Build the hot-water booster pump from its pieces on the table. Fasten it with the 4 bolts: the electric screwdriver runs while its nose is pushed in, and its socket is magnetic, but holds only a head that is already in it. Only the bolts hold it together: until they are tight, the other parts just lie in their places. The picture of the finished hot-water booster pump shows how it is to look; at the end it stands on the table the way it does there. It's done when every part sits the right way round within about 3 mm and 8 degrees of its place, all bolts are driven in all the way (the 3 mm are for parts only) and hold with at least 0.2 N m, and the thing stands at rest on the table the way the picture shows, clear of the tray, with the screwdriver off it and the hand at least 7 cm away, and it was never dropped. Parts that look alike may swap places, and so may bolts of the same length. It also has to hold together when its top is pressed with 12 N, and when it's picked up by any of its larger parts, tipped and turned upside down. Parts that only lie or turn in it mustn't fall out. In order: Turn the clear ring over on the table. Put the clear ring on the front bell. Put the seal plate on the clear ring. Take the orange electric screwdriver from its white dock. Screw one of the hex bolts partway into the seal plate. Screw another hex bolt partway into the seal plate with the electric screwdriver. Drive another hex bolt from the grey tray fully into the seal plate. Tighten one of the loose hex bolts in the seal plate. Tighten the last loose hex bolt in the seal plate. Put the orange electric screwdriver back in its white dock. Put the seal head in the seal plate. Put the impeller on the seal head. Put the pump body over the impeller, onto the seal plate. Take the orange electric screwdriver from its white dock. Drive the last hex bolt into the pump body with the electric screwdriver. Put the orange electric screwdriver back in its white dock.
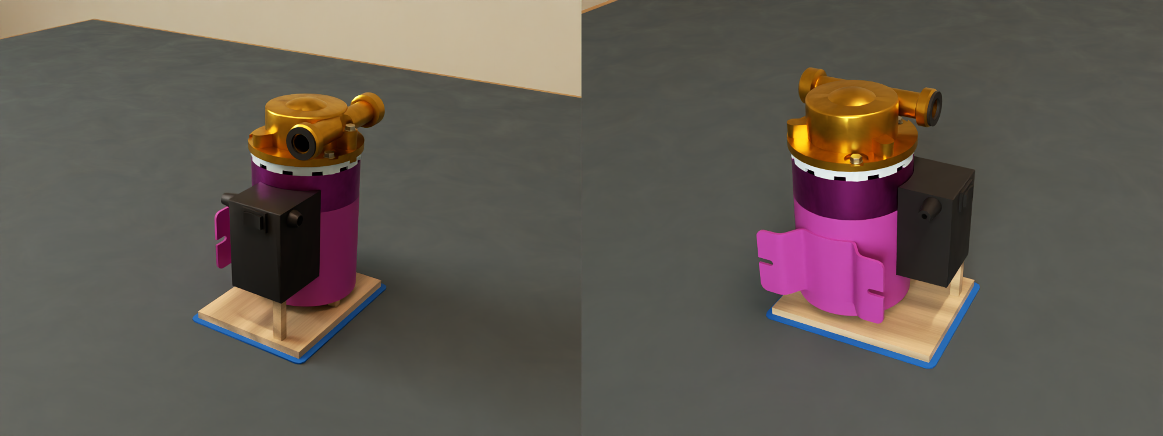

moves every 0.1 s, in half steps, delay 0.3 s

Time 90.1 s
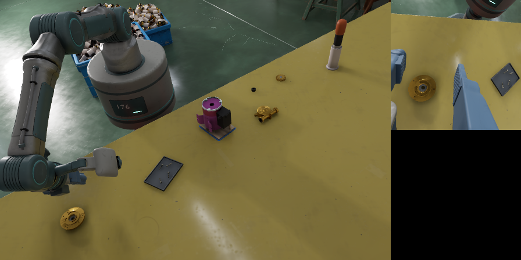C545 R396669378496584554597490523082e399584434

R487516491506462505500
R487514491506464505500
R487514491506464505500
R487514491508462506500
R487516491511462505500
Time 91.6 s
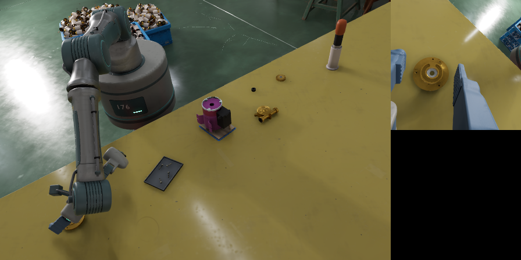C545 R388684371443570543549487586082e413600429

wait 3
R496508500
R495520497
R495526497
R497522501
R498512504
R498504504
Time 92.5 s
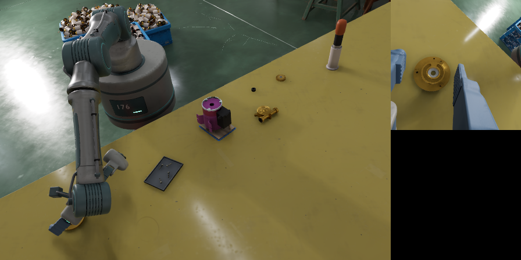C545 R387686370443570543549486586082e413602429

hold
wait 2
R499498502500500500484
hold
hold
R500496504
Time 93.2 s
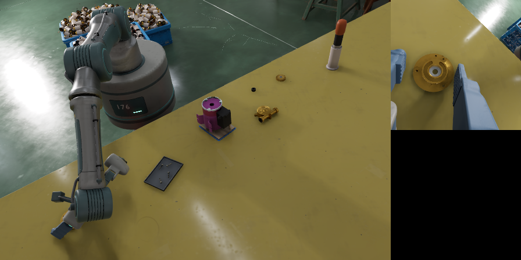C545 R387690370443570543549486586082e413605428

hold
hold
hold
hold
hold
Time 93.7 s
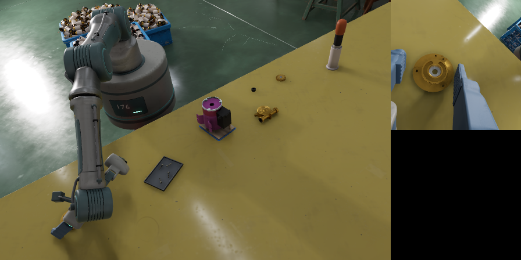C545 R387690370443570543549486586082e413605428

R499498502498500499495
hold
R499498502500500500500
hold
hold
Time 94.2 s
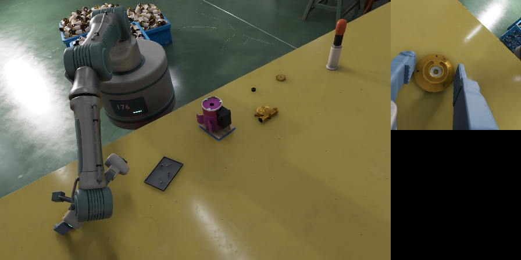C545 R387690370443570543549487586070e413605428

hold
R500488504500502500500
R505466507500504500500
R517452515500512500500
R537454528498526499500
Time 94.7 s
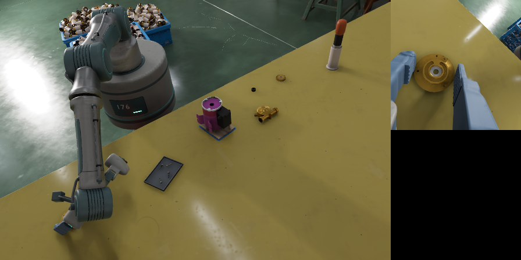C545 R387690370443570543549487586070e413605428

R551464537500534500500
R557472543500538500500
R559478546500538500500
R561480547500538500500
R562480545500538500500
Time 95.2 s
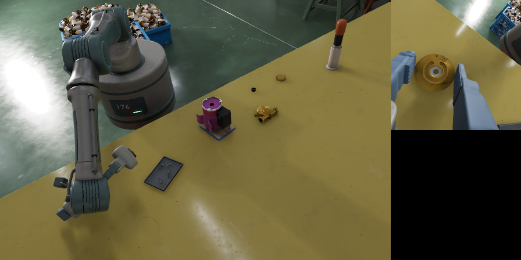C545 R395681376453571553565487575070e414600429

R562480545500540500500
R560480544501540498500
R559480546501538498500
R560480544500538500500
R561482543500540500500
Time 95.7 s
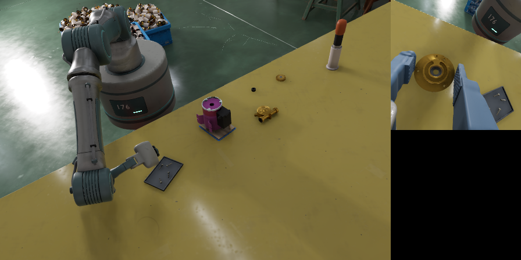C545 R412676388474571566587487547070e415594431

R562482541500540500500
R561480543499538497500
R563480544499538497500
R562482541500540500500
R562482541500540500500
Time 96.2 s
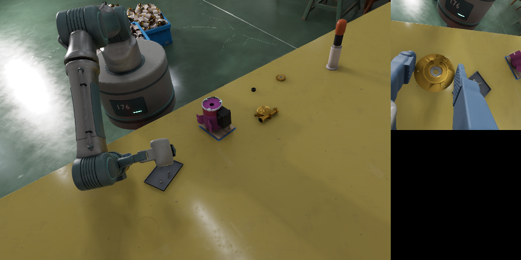C545 R428672399499570571598487514070e415583435

R562480541500538500500
R560480540500538500500
R561482538498538499500
R560482537498538499500
R559480539500538500500
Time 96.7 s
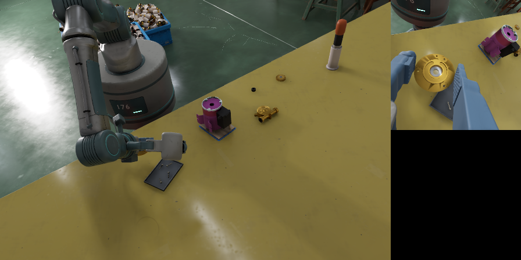C545 R445668410524570567597487479070e416570443

R559480539500538500500
R560480540500538500500
R559482539500538500500
R559482539500538500500
R559482539500538500500
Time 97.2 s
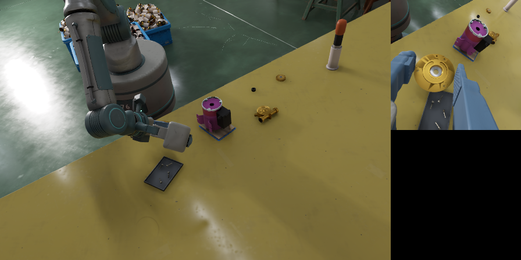C545 R461664420546570554583487447070e416557453

R559482539500538500500
R559482539500538500500
R558484536500538500500
R551490533500532500500
R536500525500520500500
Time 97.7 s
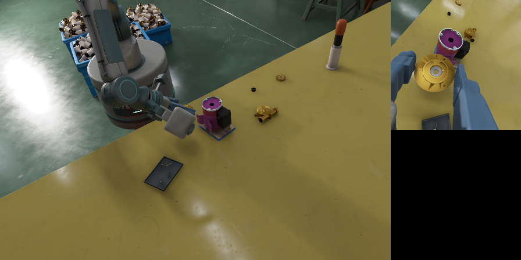C545 R478660430562570535559487421070e418545467

R522504518500508500500
R509502509500502500500
hold
hold
hold
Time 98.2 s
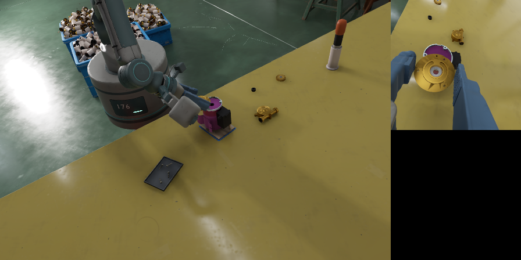C545 R488659436568570521542487410070e421539476

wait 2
R504498505
R518502514
R529508522
R535510525
R530510520502502501500
R520512513
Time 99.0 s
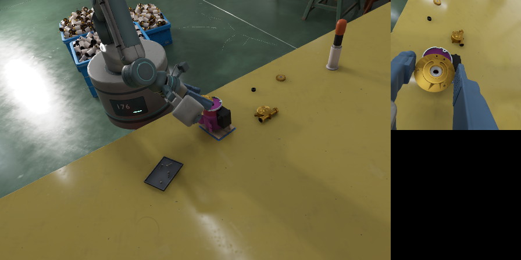C545 R491660438568571521542487410070e423539477

R509510509
R502504505
hold
hold
hold
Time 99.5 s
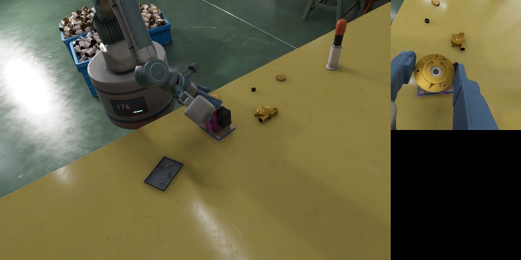C545 R497664442567571521541488410070e427541476

hold
R499498502500498500500
hold
R500500500
hold
R499500502
hold
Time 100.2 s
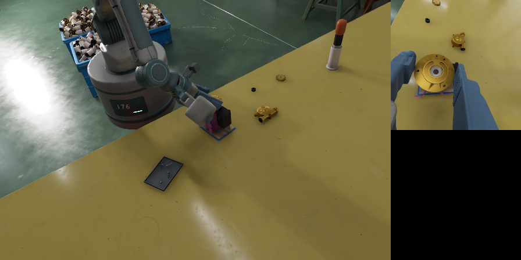C545 R497664442567571522542488410070e428541476

R496500503
hold
R497496501
hold
hold
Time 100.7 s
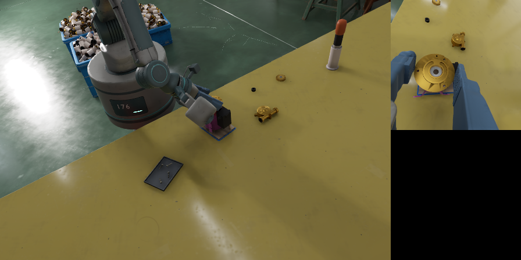C545 R498665441567571522542488410070e428542475

hold
hold
hold
hold
hold
R498496504
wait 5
R499498502498500499514
R499498502498500499510
R496496503500500500500
hold
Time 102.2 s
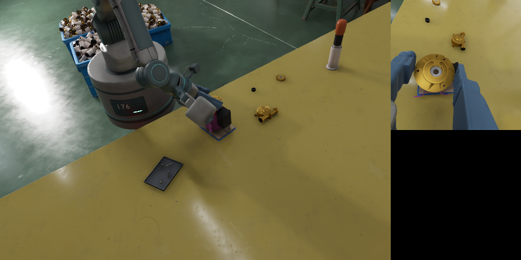C545 R498665442567571522542487410070e428542476

hold
R499498502
hold
hold
hold
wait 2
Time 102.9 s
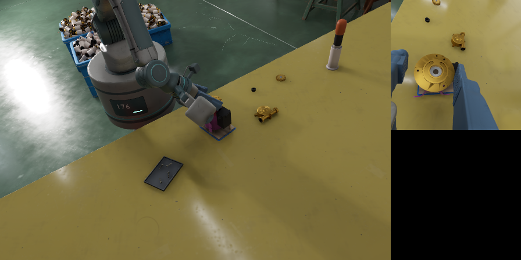C545 R498665442567571522542487410080e428541476

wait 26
R499484502
R499468502
R520464515501498498500
R551474533505494496500
R576488546507492495500
R584496552508492493476
R584500555508492493500
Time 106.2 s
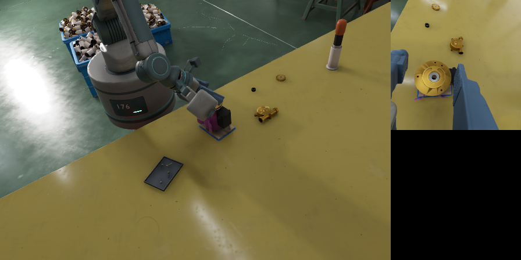C545 R501660443568570523543487411080e427539479

R583500556508492493500
R586500556509492491500
R586500556509490491500
R586500556509490491500
R589500555507492490500
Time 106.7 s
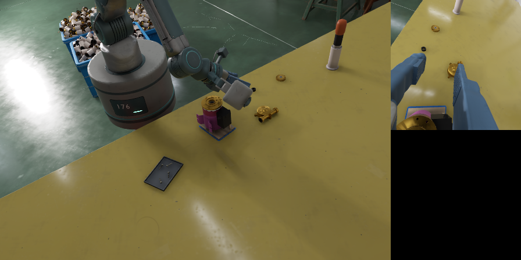C545 R524660457569565533550492414056e439543480

R589500555507492490500
R586500556509492491500
R586500556509492491500
R587500554508492493500
R587500554508492493500
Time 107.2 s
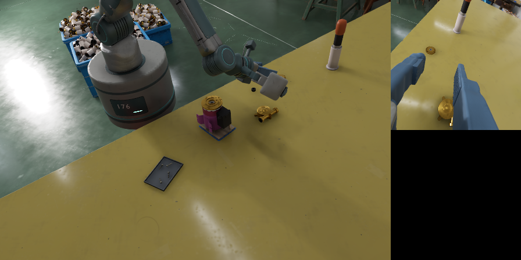C545 R548660472570557544556495418056e453550482

R585500553509492491500
R585500553509492491500
R587500554507492490500
R586500556507492490500
R586502556509492491500
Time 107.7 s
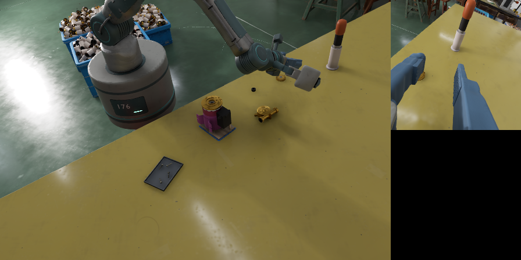C545 R571661486569549554563498422056e468561485

R587500554509494491500
R584498555509494491500
R577498551506494492500
R567498545506494492500
R551498537
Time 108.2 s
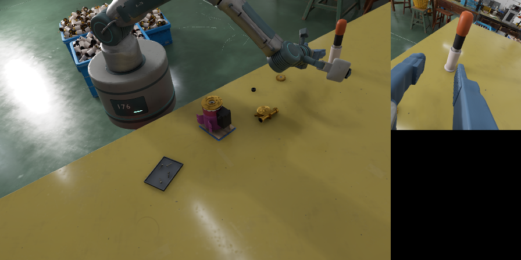C545 R595662501567540563569499428056e482576490

R533498528502500496500
R518496518
R505498507
hold
hold
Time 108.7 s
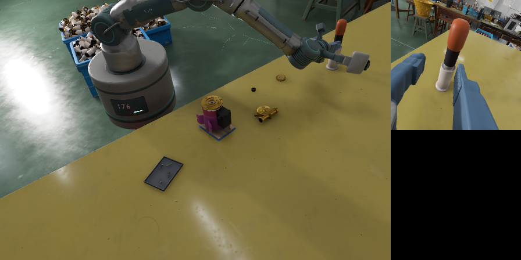C545 R610662511565535567572499431056e490590494

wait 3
R503496508
R516496522502500501500
R528498533
R534500540
R533500537501500498500
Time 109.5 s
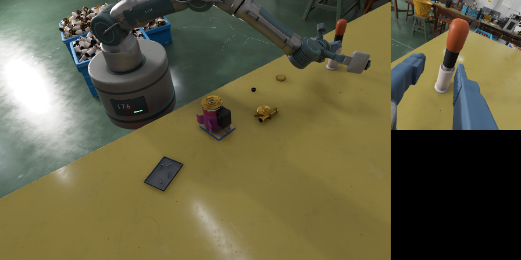C545 R611662511566534567572499430056e491591495

R526496532
R518498523
hold
hold
R497496501
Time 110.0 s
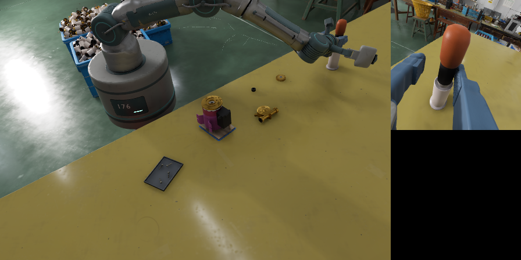C545 R619663520565534568572500431056e495598500

hold
R497496501500500500460
R497498501500500500460
R496498503500500500460
hold
R498496504500500500469
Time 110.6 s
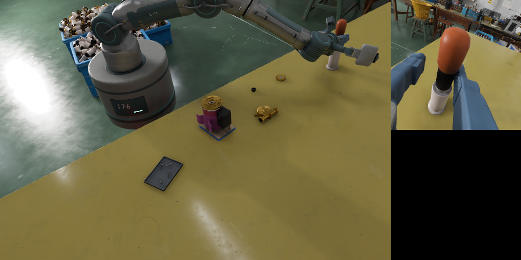C545 R620662521565533568572500430056e495599500

hold
hold
hold
hold
hold
R498496499
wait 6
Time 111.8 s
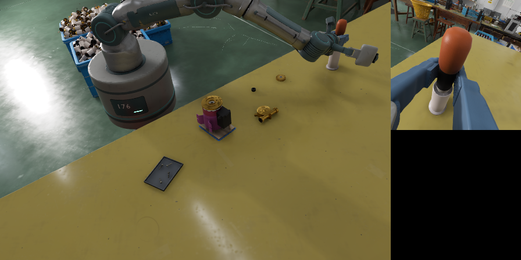C545 R620663522565533568572501431028e495599500

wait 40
R498492499
R498470499
R498442499
R497414501
R496398503
R494392499
R488400489
R474434455497502501500
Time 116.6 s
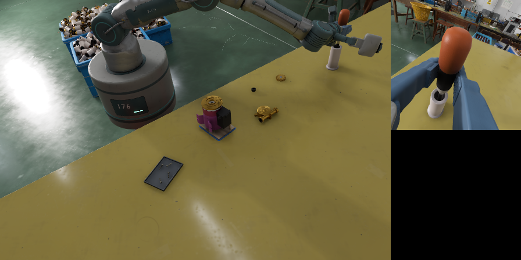C545 R620650521566533568572500430028e494593501

R459472423495504502500
R449494406496506500500
R444502408495504502500
R439504413496504503500
R437506413496504503500
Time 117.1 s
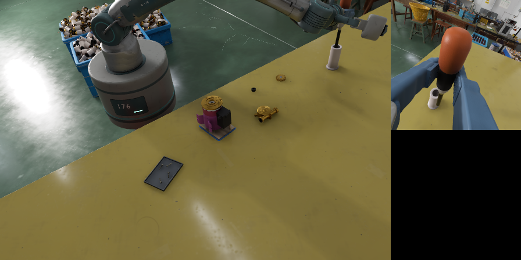C545 R614634509567536565570499429028e487580498

R436508415496504503500
R436508415495504504500
R432510418495504504500
R428508420496504503500
R428506422497504501500
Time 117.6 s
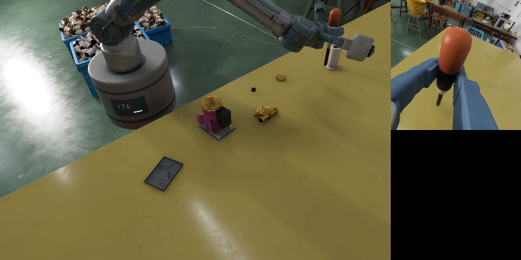C545 R598636485569539561567498426028e478572487

R427506424496504503500
R423506427
R419508429498502504500
R419508429499504502500
R418508431499504502500
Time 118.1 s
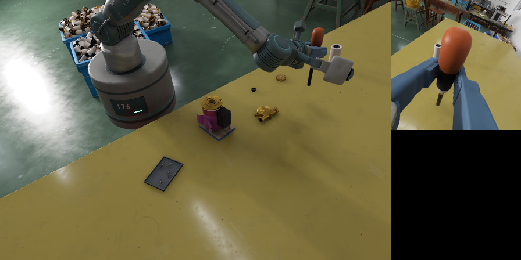C545 R579639463571542557564497423028e468566478

R413508433499504502500
R409508435499504502500
R409508440499504502500
R409508444501504503500
R408510448
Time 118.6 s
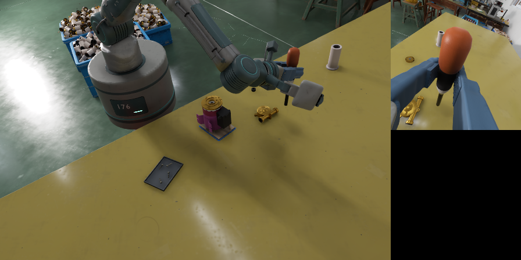C545 R557642444572544553561497421028e457563469

R407510450502504501500
R405512453
R403510457500504500500
R400510458502504501500
R398510461502504501500
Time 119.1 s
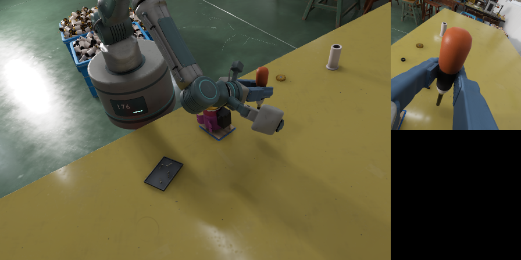C545 R533645429574544551557498418028e444561461

R397510465503504499500
R397508468503504499500
R397508469503504499500
R397508472504506497500
R396510476504506497500
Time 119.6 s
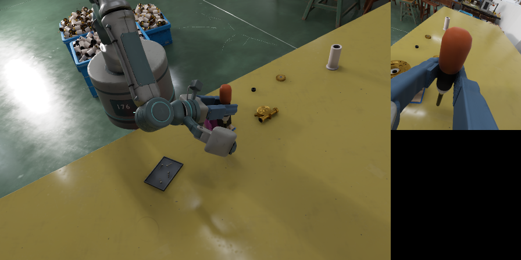C545 R506649418577543548554499416028e431560455

R397512477504506497500
R396512478503506495500
R397514481504506493500
R405516487505506494500
R421518491505506496500
